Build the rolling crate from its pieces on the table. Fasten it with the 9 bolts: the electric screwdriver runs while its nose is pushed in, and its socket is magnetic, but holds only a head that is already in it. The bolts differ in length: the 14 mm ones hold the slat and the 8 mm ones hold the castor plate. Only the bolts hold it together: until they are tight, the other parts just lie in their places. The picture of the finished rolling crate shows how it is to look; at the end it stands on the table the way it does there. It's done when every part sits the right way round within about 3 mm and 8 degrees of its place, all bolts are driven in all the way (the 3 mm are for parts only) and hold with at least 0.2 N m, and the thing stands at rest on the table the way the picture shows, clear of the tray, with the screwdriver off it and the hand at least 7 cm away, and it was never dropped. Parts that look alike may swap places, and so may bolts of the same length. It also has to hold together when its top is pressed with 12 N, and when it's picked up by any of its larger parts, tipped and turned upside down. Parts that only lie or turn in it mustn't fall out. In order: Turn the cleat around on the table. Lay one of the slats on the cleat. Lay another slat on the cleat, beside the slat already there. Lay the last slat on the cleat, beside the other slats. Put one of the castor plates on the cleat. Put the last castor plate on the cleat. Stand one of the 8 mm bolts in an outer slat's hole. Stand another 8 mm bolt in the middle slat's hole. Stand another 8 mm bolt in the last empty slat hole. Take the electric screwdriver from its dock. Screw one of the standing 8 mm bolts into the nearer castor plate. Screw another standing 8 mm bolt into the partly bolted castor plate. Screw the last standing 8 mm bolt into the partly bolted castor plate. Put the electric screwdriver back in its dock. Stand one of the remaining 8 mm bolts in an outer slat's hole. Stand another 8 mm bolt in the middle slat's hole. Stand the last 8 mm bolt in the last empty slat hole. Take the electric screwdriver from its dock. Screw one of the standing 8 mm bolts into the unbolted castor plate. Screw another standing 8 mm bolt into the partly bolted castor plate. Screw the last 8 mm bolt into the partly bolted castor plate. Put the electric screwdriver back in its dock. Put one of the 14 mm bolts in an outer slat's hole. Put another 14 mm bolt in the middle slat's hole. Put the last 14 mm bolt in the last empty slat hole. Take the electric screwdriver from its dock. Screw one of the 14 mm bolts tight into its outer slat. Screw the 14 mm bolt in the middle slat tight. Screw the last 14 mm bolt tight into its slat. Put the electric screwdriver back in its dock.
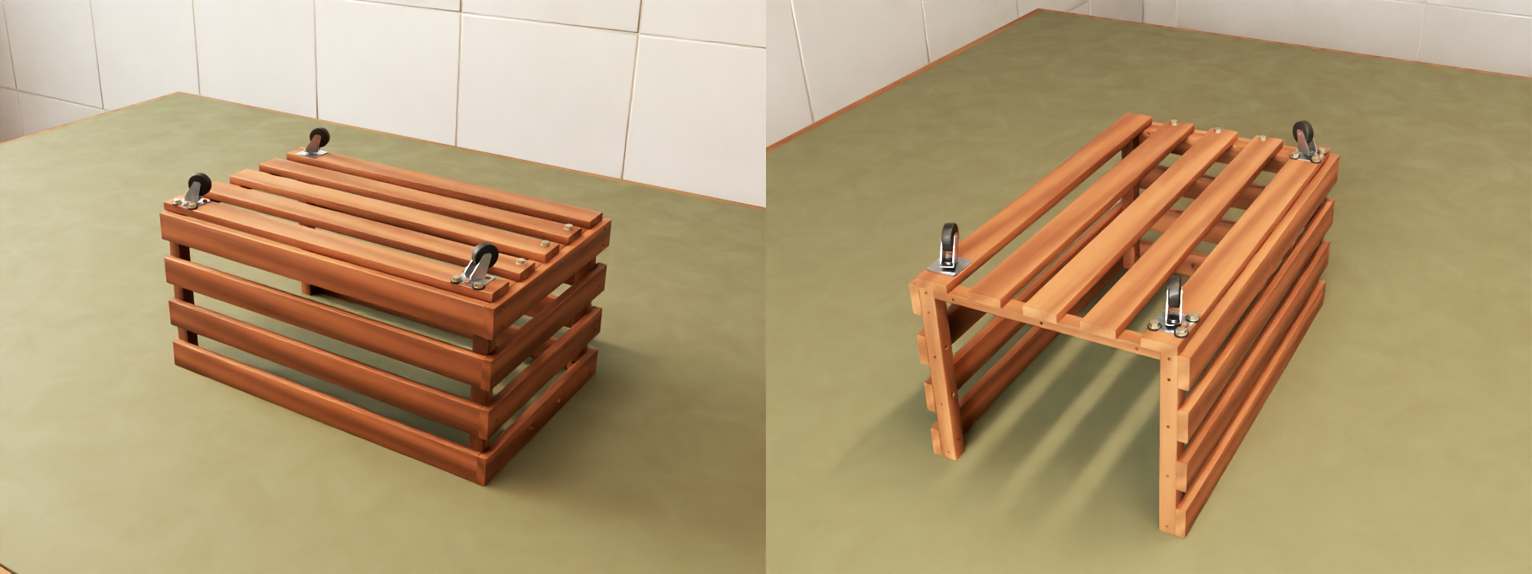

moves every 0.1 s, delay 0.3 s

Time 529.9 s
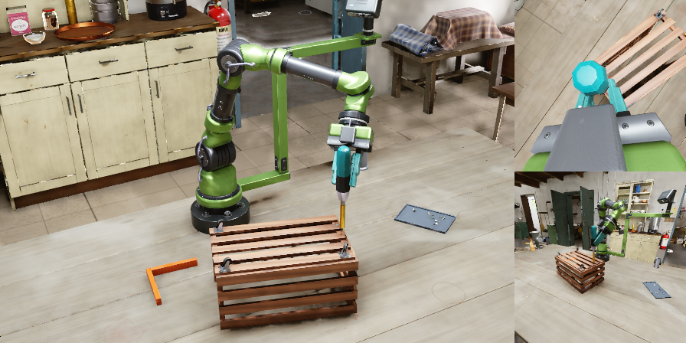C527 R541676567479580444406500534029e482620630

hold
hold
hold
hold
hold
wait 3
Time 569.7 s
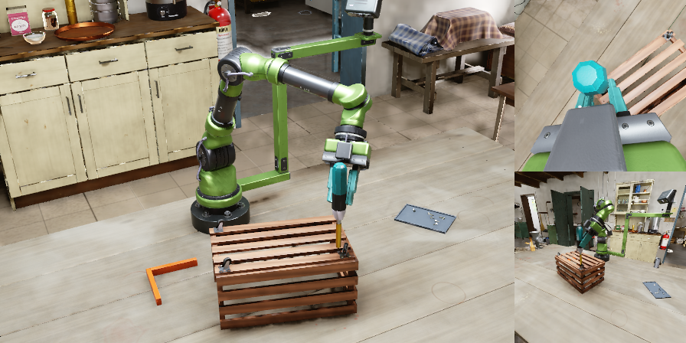C527 R536677548479580444406500534029e483623622

hold
hold
hold
hold
hold
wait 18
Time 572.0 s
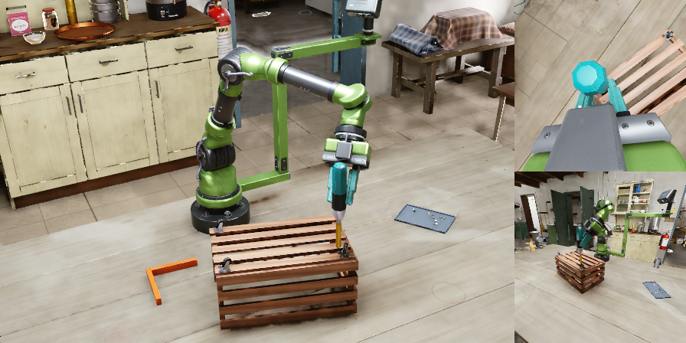C527 R536677548479580444406500534029e483623622

hold
hold
hold
hold
hold
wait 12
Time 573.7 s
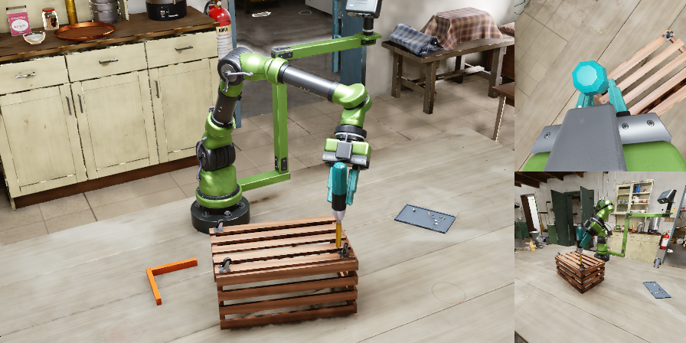C527 R536677548479580444406500534029e483623622

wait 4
R501500500
R502501500
R502502499
R501502499
R501502499
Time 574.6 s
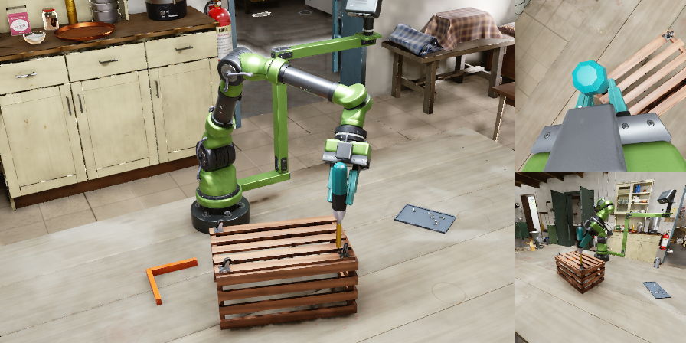C527 R537678548479580444406500534029e483623622

R500502499
R500502500
R500502500
hold
R500501500
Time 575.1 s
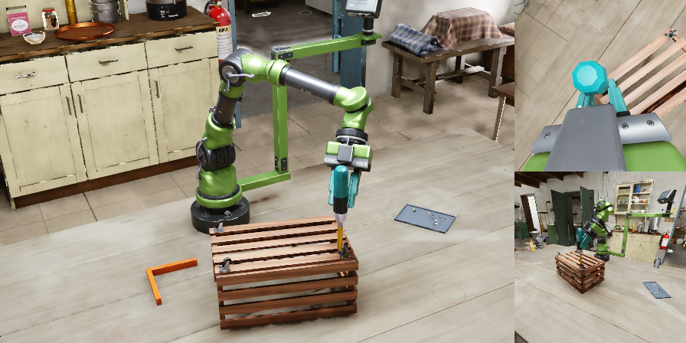C527 R537679548479580444406500534029e484623621

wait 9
R500500500
hold
R500502500
R500503500
R500503500501500500500
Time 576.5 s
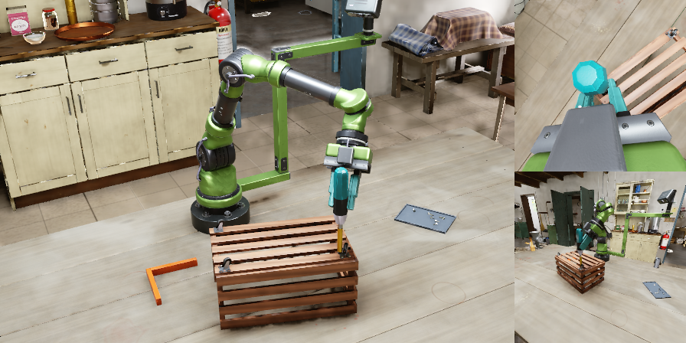C527 R537680548479580444406500534029e484623621

R500505500
hold
R500505501
hold
R499505500
